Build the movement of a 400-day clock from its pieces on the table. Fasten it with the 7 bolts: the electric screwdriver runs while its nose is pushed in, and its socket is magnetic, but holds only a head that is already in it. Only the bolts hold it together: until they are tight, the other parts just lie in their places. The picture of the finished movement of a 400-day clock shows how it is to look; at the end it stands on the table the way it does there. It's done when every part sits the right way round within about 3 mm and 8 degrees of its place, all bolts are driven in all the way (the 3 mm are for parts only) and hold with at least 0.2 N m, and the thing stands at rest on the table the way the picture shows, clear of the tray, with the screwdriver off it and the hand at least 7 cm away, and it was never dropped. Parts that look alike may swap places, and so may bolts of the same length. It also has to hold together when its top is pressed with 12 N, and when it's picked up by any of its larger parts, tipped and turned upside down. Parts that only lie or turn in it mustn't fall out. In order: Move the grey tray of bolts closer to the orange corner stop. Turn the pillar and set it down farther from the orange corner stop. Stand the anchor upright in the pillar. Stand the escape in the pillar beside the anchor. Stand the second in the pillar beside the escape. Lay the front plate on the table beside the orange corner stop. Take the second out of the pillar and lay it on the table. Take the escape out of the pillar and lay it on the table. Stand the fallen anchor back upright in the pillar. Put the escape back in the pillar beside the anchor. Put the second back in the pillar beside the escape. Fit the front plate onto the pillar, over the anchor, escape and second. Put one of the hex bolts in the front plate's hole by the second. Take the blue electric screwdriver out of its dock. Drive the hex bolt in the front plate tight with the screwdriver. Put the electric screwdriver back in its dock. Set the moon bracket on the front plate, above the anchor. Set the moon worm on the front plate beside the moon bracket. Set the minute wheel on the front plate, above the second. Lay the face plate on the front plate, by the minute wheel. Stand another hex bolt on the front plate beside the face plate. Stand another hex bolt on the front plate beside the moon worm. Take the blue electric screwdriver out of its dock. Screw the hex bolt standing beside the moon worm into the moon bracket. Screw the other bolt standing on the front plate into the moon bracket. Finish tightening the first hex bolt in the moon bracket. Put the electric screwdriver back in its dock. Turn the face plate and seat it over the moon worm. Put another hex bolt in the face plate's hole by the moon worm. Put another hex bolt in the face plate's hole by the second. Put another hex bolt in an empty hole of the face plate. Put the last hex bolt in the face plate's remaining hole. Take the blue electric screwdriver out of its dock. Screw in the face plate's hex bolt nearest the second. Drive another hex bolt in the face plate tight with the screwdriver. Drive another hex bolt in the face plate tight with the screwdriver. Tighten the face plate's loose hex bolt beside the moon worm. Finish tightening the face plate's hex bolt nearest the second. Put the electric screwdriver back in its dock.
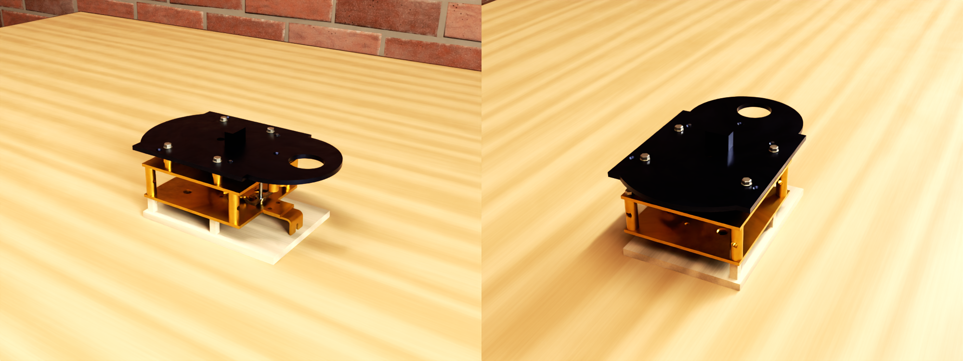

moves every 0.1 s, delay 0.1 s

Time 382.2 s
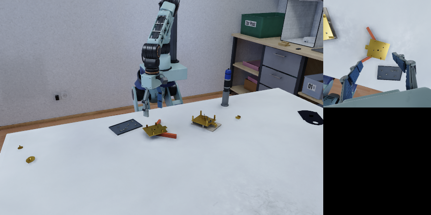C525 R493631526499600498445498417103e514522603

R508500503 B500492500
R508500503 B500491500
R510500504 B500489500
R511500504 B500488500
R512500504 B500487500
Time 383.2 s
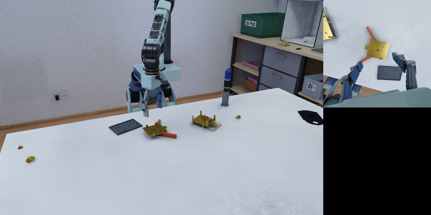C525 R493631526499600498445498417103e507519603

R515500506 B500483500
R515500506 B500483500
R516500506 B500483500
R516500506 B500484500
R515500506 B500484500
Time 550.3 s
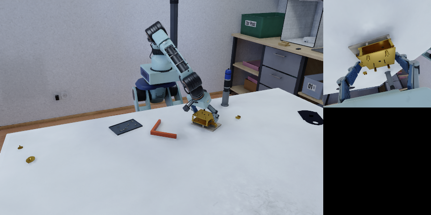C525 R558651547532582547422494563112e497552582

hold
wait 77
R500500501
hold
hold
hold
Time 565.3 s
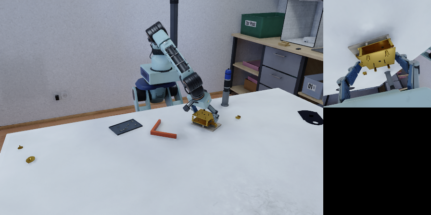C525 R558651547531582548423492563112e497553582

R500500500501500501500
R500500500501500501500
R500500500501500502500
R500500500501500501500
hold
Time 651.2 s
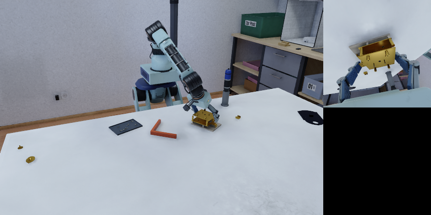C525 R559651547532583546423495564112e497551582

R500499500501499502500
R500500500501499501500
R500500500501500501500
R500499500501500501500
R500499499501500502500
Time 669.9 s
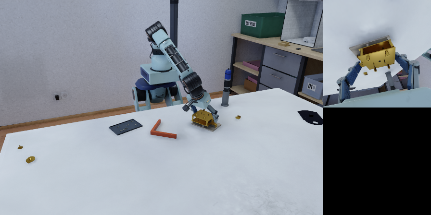C525 R558651546531583546423494563112e497552582

R498500501
R498500501
R498500501
hold
hold
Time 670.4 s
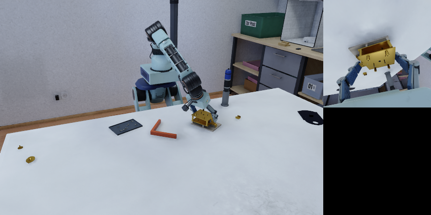C525 R557650547531583546423493563112e497552582

hold
hold
hold
hold
hold
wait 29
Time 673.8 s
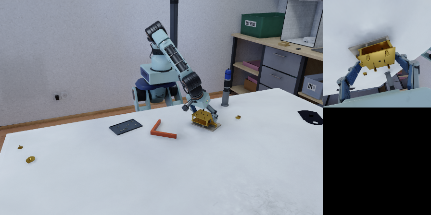C525 R557650547531583546423493563112e497552582

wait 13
R500500500499500499500
hold
R500500500499500499500
hold
hold
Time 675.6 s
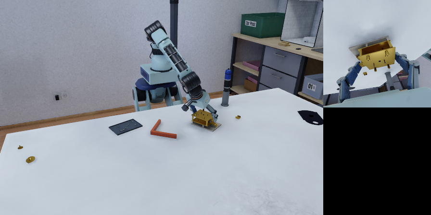C525 R557651547532583546423495563112e496551583

hold
hold
hold
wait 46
R500500500501500501500
hold
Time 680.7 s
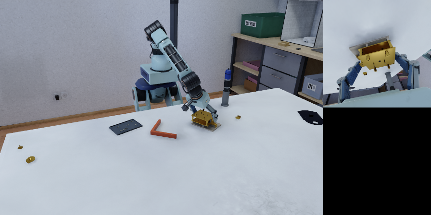C525 R557651547532583545423496563112e496551583

R500500500501500501500
R500500500501500501500
R500500500501500502500
R500500500501500502500
R500500500501500502500
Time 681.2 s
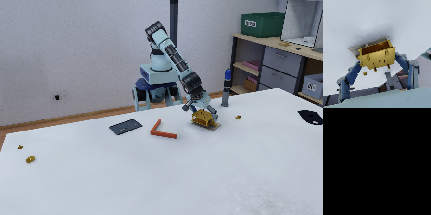C525 R557650547530583547423493563112e497552582

hold
R500500500501500501500
hold
R500500501501500501500
hold
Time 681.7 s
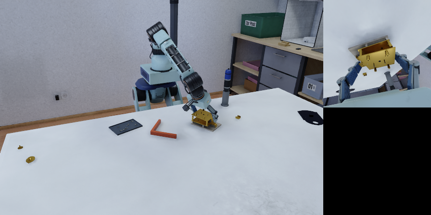C525 R557650547529583548423490563112e498553582

hold
hold
R500500500
hold
hold
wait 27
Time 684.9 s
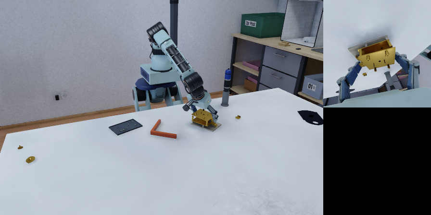C525 R557650547528583548423490563112e499553582

hold
R501500500
hold
R501500500
R501500500
hold
R501500500
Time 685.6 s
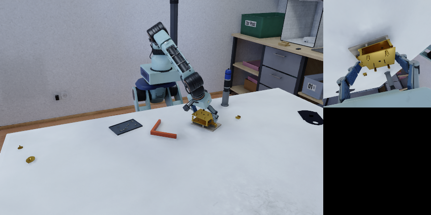C525 R557650546528583548423490563112e499553582

hold
hold
hold
hold
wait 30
R500499500
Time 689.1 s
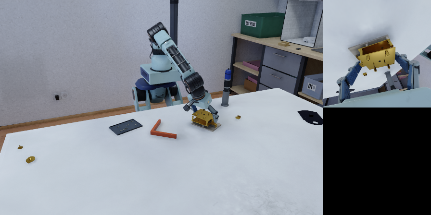C525 R558650546528583548423490563112e499553582

hold
R500498500
R500497499
R499496499
R498497498
R498499498
hold
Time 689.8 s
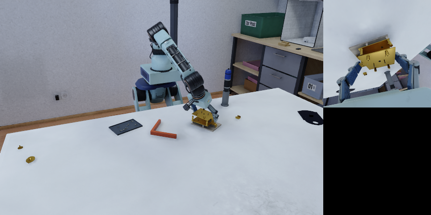C525 R557649546528583548423490563112e499553582

R500499500
R501497502
R502494503
R501489502
R500486500
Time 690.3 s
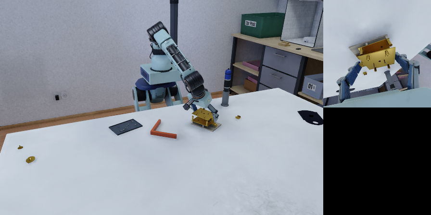C525 R557649546528583549423489563112e499552582

R500487500
R500491500
hold
hold
hold
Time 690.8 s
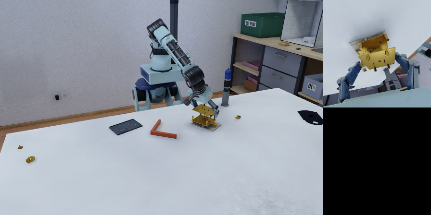C525 R558643547528583548423490563112e499549583

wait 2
R500499500
R502497502
R506493504501500499500
R513489508502500497500
R519485513503500495500
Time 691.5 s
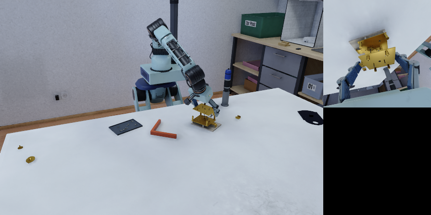C525 R559642547529582549423490563112e499549584

R527484519504500493500
R532487523505500491500
R533494524505500491500
R528503521504501492500
R522512515503501494500
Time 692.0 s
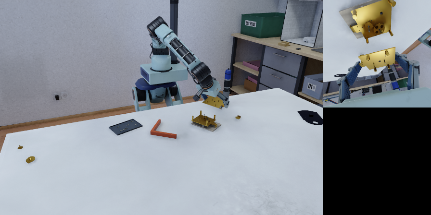C525 R572636556538575554422495562112e499547584

R515519510503500496500
R509521506
R503519502500500499500
R500514501
R500510500
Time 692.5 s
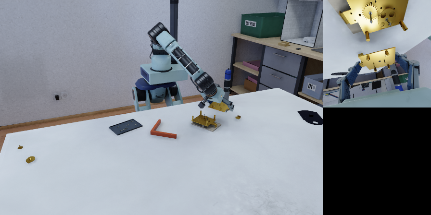C525 R581645563544569557422498562112e500554581

R500504500
hold
hold
hold
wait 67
R499500501
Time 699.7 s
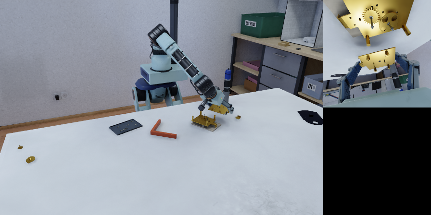C525 R581648563544570557422498562112e500555581

R498500503499500501500
R496500505497500502500
R494500507496500503500
R492501510496500504500
R490501511495500504500
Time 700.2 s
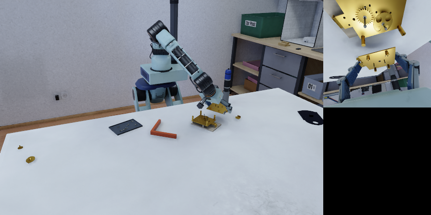C525 R579649566541573554422498562112e499551582

R490501512495500504500
R491501511495500504500
R493502509496500504500
R494503508497500503500
R496504506498500502500
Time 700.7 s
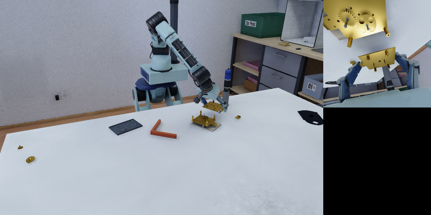C525 R574650572536581547422498563112e498542587

R498506503
R499506501
R500506500
R500504500
R500503500
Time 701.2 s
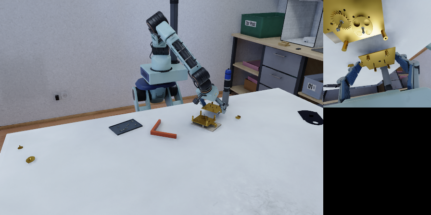C525 R573653573535582546422498563112e498541588

hold
hold
hold
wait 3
R500502500
R500504500
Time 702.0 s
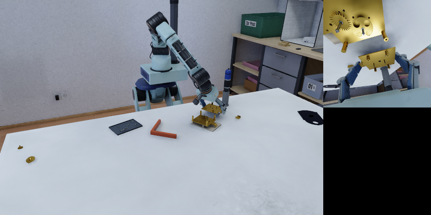C525 R573654573535582546422498563112e498542587

R500505500e499507501
R499504500
R499499501e501498499
hold
hold
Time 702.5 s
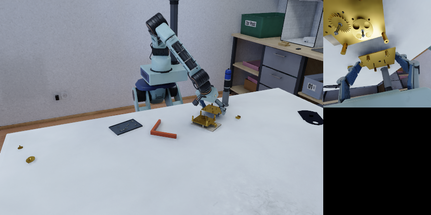C525 R573655573535582546422498563112e498543587

hold
hold
hold
hold
R501500499
R502500499
